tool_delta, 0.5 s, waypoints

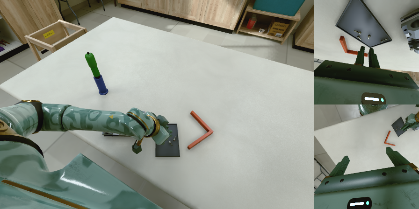R 310 137 95, 0 100 1, -87 0 50, 110. L 40 542 293, 48 81 34, -58 -1 82, 14. Base. Camera 604, 0 79 61, 100 0 0

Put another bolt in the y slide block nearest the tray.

R500500500 L526500536499499500500
